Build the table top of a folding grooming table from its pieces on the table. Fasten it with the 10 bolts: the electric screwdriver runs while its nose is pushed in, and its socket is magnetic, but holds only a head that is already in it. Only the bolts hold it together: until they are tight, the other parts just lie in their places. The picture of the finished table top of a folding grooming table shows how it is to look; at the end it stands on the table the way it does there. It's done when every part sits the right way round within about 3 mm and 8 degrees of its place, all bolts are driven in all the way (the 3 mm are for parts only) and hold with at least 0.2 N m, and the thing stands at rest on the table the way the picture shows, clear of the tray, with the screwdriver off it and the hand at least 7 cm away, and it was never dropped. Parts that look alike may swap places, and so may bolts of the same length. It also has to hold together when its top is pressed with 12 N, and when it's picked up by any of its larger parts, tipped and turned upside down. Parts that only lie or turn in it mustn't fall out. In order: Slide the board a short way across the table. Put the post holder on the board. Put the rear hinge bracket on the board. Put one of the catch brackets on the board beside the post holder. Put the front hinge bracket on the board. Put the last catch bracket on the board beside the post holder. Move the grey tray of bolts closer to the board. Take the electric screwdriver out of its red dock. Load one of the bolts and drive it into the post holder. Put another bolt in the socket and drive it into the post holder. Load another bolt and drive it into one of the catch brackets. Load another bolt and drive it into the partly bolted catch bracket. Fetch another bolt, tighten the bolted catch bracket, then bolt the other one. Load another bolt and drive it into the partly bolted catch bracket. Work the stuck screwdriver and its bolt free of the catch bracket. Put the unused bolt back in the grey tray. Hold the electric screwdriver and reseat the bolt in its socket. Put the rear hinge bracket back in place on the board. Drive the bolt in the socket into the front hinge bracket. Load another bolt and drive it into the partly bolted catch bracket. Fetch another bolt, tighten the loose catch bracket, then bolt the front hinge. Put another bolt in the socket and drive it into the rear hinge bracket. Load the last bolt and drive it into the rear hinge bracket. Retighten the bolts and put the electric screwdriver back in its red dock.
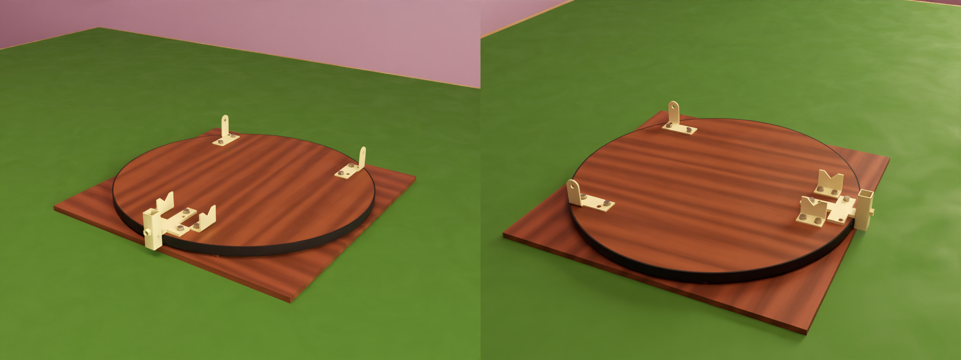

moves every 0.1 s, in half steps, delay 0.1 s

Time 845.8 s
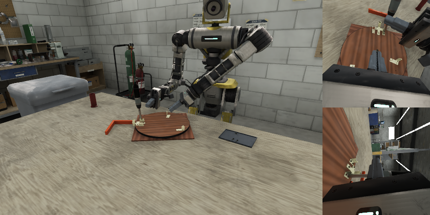C522 R478591484462504407508401493000e527587602 L508597481422562504506501600002e601513462

R496506481493498490500
R493510478496498495500
R491512477
R491510477
R493510478
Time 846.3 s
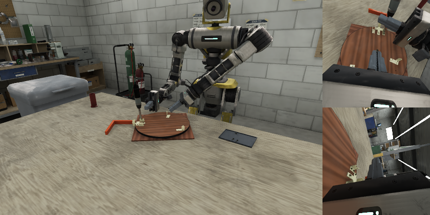C522 R477593479465501406500400499000e522587597 L508597481422562504506501600002e601513462

R495512479
R493510480
R494508485
R496506488
R498506494
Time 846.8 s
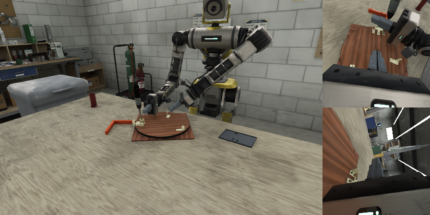C522 R475595474465501406500400499000e520587592 L508597481422562504506501600002e601513462

hold
hold
hold
hold
hold
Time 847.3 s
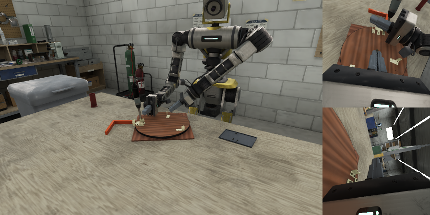C522 R475596473465501406500400499000e520587591 L508597481422562504506501600002e601513462

hold
hold
hold
hold
hold
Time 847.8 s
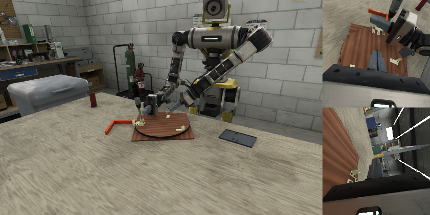C522 R475596473465501406500400499000e520587591 L508597481422562504506501600002e601513462

hold
hold
hold
hold
hold
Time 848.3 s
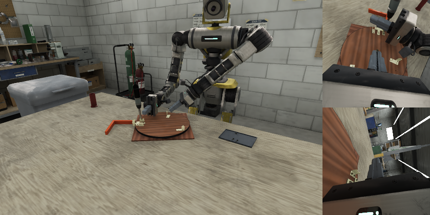C522 R475596473465501406500400499000e520587591 L508597481422562504506501600002e601513462

hold
hold
hold
R503500500500496500500
R507500502500490500500
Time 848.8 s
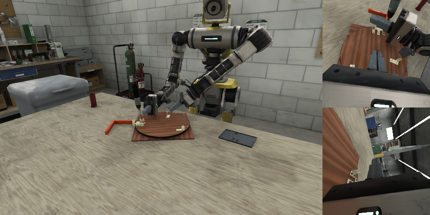C522 R475596473465501406500400499000e520587591 L508597481422562504506501600002e601513462

R509500506500482500500
R513498508500476500500
R516498508500472500500
R518500511500468500500
R517500513500468500500
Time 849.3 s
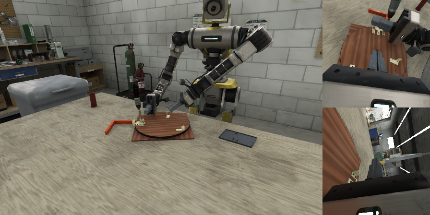C522 R478596474481501402500400499000e504582597 L508597481422562504506501600002e601513462

R515502514500468500500e406440507
R515500514500466500500
R512500516500466500500
R513500518500468500500
R513502518500468500500
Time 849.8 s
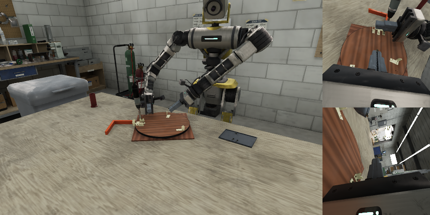C522 R482596478511501401500400499000e481567599 L508597481422562504506501600002e601513462

R513500518500466500500
R510500517500468500500
R509500519500470500500
R507500517500474500500
R505500511500480500500
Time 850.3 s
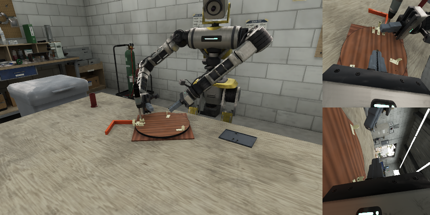C522 R485596483539500408500400500000e472558594 L508597481422562504506501600002e601513462

R505500506500486500500
hold
hold
hold
hold
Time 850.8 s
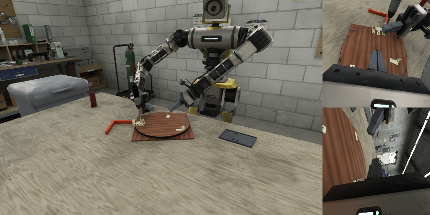C522 R485596485549500413500400500000e471556591 L508597481422562504506501600002e601513462

hold
hold
hold
hold
hold
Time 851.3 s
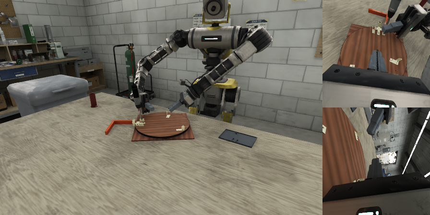C522 R485596485549501413500400500000e471556591 L508597481422562504506501600002e601513462

hold
hold
hold
hold
hold
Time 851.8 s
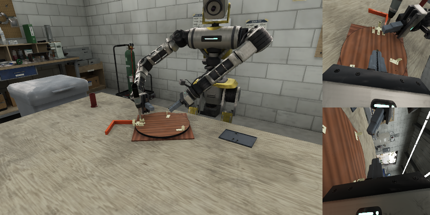C522 R485596485549500413500400500000e471556591 L508597481422562504506501600002e601513462

hold
hold
hold
hold
hold
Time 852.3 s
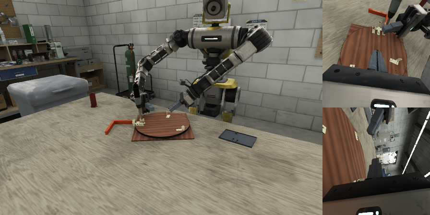C522 R485596485549501413500400500000e471556591 L508597481422562504506501600002e601513462

hold
hold
hold
hold
hold
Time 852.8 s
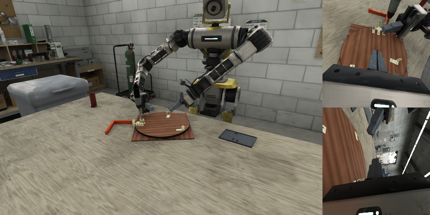C522 R485596485549501413500400500000e471556591 L508597481422562504506501600002e601513462

hold
hold
hold
hold
hold
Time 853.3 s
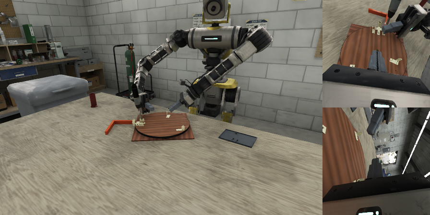C522 R485596485549501413500400500000e471556591 L508597481422562504506501600002e601513462

hold
hold
hold
hold
hold
